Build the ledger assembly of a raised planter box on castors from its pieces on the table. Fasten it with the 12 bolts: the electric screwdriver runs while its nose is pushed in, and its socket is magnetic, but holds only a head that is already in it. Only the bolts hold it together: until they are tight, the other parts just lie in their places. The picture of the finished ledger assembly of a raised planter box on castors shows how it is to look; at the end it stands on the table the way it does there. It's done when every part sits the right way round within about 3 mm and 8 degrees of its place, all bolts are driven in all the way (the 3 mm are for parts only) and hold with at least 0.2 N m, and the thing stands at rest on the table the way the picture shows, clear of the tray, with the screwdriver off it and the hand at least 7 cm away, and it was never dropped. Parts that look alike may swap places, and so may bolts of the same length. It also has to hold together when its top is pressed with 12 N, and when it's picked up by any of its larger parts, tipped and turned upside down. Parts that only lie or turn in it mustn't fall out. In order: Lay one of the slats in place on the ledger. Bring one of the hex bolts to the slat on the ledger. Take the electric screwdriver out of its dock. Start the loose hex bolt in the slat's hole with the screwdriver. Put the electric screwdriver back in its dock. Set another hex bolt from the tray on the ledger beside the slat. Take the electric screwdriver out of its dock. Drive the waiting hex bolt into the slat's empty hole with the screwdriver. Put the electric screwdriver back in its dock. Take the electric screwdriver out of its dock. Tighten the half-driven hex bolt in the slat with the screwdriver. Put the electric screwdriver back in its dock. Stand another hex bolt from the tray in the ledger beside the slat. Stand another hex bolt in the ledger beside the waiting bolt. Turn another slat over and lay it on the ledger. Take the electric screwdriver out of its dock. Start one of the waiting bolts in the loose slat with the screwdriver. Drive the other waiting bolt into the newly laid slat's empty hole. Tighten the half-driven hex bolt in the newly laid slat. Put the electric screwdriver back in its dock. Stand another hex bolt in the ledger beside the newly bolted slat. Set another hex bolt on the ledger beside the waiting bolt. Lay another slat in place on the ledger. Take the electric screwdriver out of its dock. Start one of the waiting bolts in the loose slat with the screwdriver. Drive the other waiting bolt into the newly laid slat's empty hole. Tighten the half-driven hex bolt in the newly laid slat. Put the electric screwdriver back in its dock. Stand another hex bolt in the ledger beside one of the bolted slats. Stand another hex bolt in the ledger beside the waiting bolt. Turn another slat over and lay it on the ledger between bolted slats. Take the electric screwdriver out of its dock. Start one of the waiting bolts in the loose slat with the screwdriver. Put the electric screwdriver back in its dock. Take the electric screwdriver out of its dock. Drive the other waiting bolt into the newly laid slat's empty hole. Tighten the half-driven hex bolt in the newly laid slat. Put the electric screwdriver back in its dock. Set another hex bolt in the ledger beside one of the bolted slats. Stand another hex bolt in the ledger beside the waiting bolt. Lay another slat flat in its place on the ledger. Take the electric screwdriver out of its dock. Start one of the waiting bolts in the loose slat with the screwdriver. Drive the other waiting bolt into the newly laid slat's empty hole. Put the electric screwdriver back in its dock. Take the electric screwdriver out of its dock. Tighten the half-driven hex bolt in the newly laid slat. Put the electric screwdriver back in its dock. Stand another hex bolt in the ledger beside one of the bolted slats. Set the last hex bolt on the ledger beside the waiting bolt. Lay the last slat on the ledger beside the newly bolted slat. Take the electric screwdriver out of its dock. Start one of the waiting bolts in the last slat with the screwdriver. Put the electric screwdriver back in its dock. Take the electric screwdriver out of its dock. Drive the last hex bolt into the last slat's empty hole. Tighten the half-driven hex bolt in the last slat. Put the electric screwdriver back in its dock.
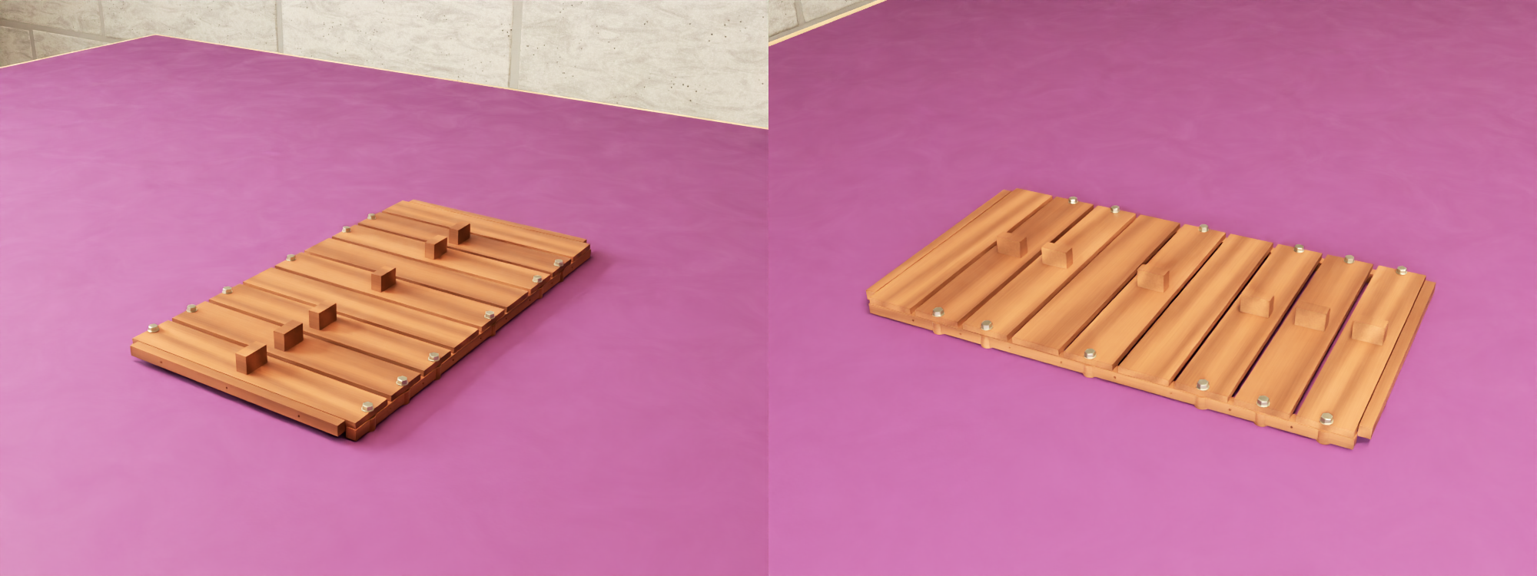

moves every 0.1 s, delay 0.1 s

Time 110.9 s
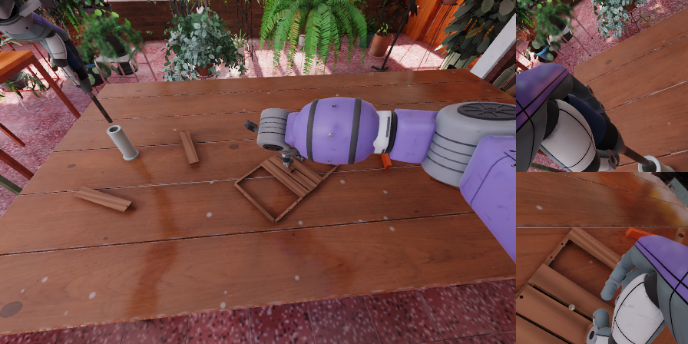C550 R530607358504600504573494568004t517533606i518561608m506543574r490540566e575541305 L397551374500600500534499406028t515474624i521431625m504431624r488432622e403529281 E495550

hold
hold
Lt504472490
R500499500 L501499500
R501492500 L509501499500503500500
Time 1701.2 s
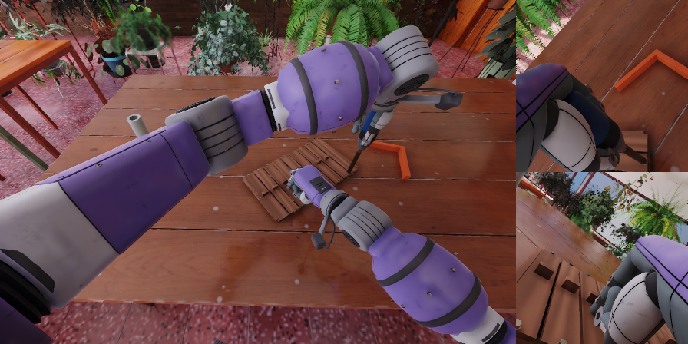C550 R526610337474584548460445574000t521544581i518548625m506544574r490540566e593583236 L568576349499600495455496411027t516473623i521430625m504432624r488432622e485543312 E517550

hold
Ri500499500
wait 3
Ri500498499 L500501501
L500504501
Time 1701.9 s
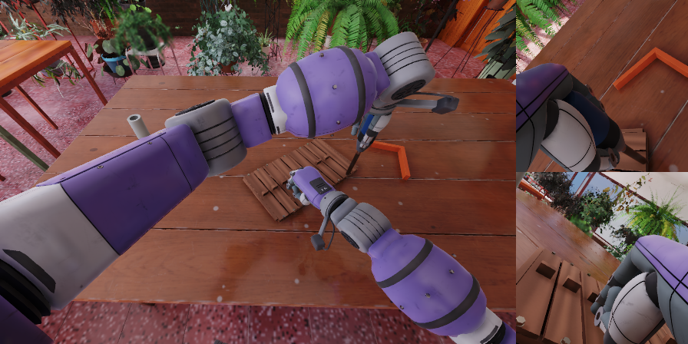C550 R526610337474583549460445573000t521544581i517549625m506544574r490540566e593584236 L568577349499600496455496411027t516473623i521430625m504432624r488432622e485545312 E517550

Ri500497499 L500506501
L500507501
Ri500495498 L499508500
Ri500497499 L499508500
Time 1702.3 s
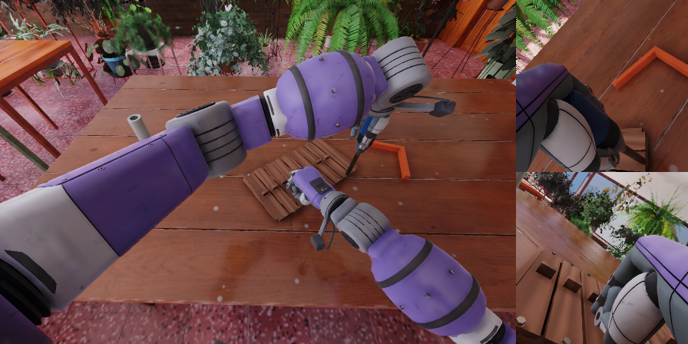C550 R526610337474583549460445573000t521544581i517549625m506544574r490540566e593584236 L568579349500600496455496411027t516473623i521430625m504432624r488432622e485545312 E517550

Ri500496499 L499508501
L500508501
L500509500499500500500
L500508500
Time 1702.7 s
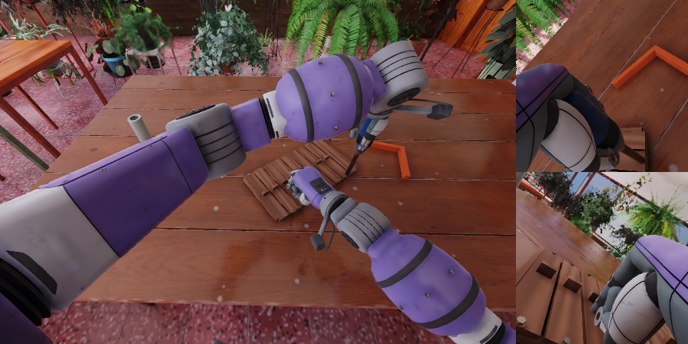C550 R526610337474583549460445573000t521544581i517548625m506544574r490540566e593584236 L568580349500600496455496411027t516473623i521430625m504432624r488432622e485546311 E517550

L499508500
L499509500t504470488
L499510500
hold
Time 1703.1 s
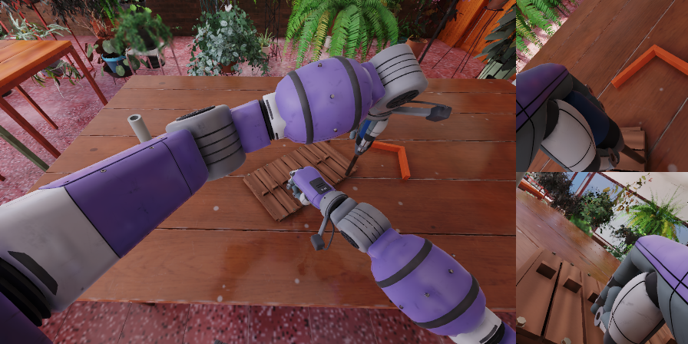C550 R526610337474583549460445573000t521544581i517548625m506544574r490540566e593584236 L568581349500600496455497411027t516473623i521430625m504433623r488432622e485547311 E517550

L500510500
L500511500
Lm501505499
hold
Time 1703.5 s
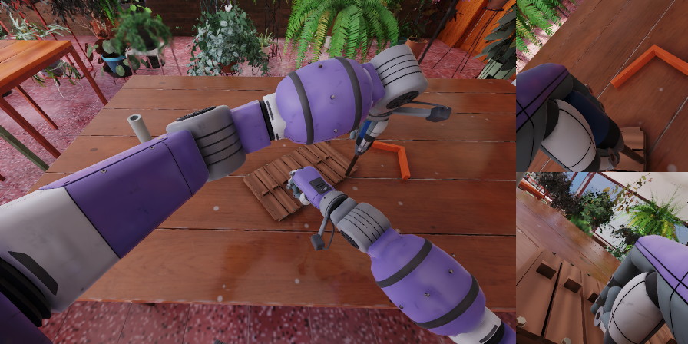C550 R526610337474583549460445573000t521544581i517548625m506544574r490540566e593584236 L568581349500600496455497411027t516473623i521430625m504433623r488432622e485547311 E517550

hold
L499511500
hold
hold
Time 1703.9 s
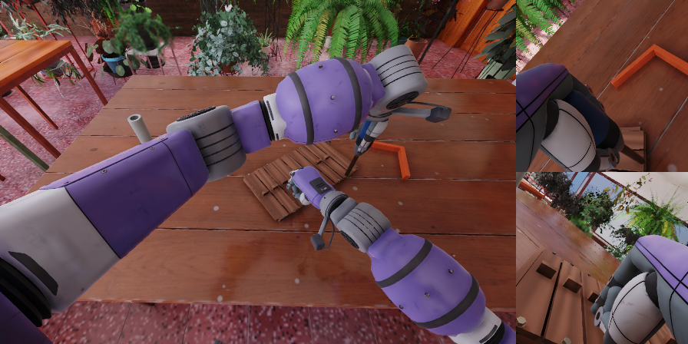C550 R526610337474583549460445573000t521544581i517548625m506544574r490540566e593584236 L568581349500600496455497411027t516473623i521430625m504432624r488432622e485547311 E517550

hold
L499511500
hold
hold
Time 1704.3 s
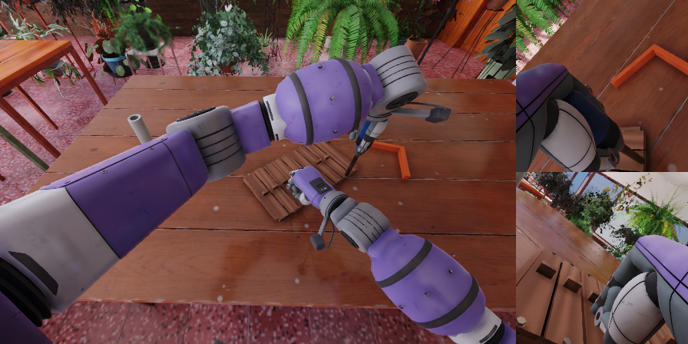C550 R526610337474583549460445573000t521544581i517548625m506544574r490540566e593584236 L568581349500600496455497411027t516473623i521430625m504432624r488432622e485547311 E517550

L500511500
hold
L499511500
Lt499470488
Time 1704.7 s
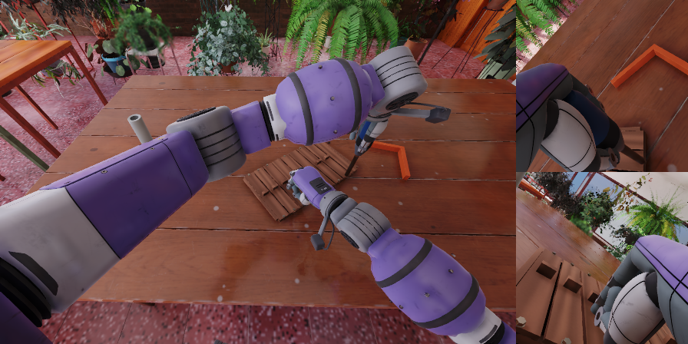C550 R526610337474583549460445573000t521544581i517548625m506544574r490540566e593584236 L568581349500600496456497410026t520473623i520430625m504434623r488432622e485547311 E517550

Lt494470488i500519494m501501499
L500511500t490470488
Lm501503499
Lt497470488i500518495
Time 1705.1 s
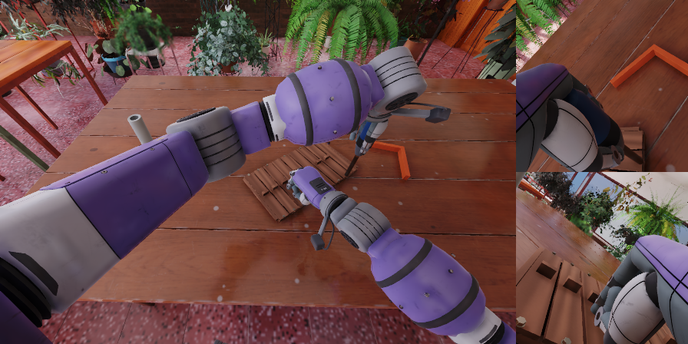C550 R526610337474583549460445573000t521544581i517548625m506544574r490540566e593584236 L568581349501600496456497410026t521473623i520430625m504433623r488432622e485547311 E517550

Lm500506499
hold
hold
hold
